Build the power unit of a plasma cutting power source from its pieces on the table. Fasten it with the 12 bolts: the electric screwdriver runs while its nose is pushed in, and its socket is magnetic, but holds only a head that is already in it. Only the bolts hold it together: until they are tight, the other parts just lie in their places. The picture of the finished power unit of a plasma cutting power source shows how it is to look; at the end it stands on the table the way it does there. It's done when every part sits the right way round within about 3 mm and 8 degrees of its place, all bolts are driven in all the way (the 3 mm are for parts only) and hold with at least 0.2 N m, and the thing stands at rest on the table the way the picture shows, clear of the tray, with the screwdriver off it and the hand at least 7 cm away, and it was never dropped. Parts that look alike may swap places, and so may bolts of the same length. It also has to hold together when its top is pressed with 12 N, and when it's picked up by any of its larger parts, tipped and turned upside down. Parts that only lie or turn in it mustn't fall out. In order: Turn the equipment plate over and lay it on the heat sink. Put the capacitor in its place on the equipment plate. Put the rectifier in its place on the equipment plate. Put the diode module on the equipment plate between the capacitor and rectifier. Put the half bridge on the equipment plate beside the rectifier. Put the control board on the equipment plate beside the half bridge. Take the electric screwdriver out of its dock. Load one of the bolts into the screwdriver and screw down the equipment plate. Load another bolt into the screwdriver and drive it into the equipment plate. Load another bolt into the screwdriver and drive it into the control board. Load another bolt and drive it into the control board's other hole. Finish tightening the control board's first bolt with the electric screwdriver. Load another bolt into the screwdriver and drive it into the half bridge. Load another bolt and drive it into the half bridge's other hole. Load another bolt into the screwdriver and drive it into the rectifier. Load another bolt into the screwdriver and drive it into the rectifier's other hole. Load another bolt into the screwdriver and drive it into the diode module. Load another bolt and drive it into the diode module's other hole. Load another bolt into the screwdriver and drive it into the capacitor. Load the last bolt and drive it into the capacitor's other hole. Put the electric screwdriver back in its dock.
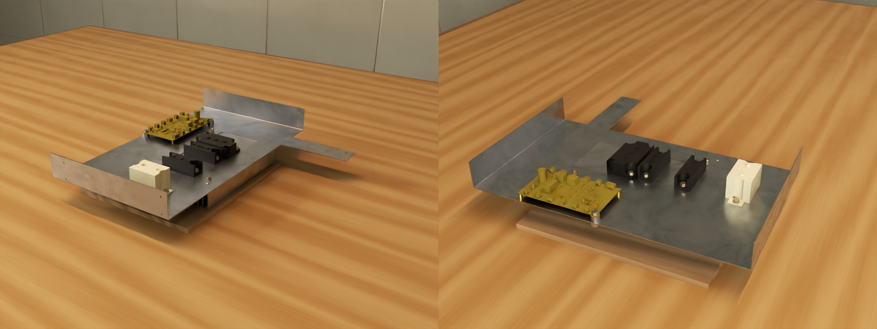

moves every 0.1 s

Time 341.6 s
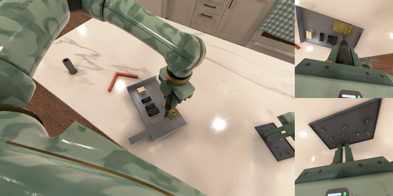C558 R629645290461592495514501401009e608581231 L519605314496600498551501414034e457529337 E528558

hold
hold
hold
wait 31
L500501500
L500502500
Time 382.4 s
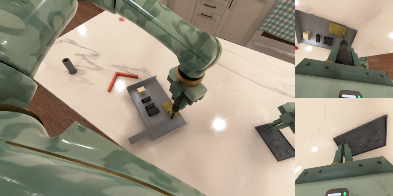C558 R639645301486599501502501400006e606577239 L525603311495600498551500414034e465523334 E528558

L500500499
L500501500
hold
L500500499
L500500499
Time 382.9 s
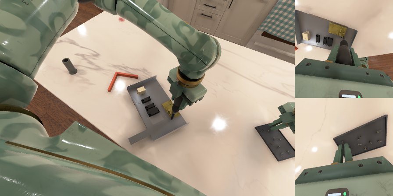C558 R639645301486599501502501400006e606577239 L526603311495600498551501414034e465524334 E528558

L499501499
hold
L499500500
hold
hold
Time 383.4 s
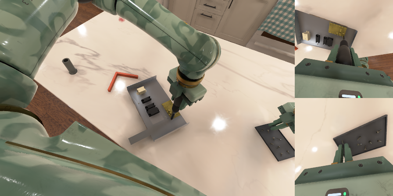C558 R639645301486599501502501400006e606577239 L526603311495600498551500414034e465524334 E528558

L500500499
hold
Le503491498
hold
R500500499
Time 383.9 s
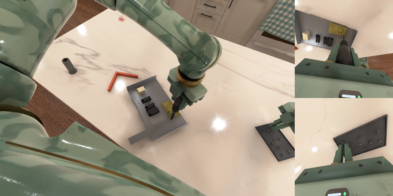C558 R639644301486599501502501400006e606578238 L526603310495600498551501414034e466521333 E528558

hold
hold
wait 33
L499501500
L499502500
L500503500
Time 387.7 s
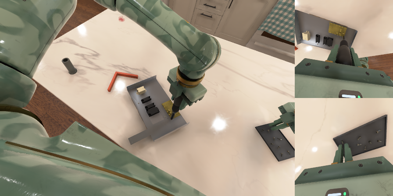C558 R639644301486599501502501400006e606578238 L525603311495600498551500414034e466521333 E528558

L500503500
L500503500
L500503500
L500503500
hold
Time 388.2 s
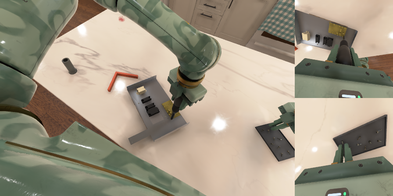C558 R639644301486599501502501400006e606578238 L526604311495600498551501414034e466522333 E528558

hold
hold
hold
hold
hold
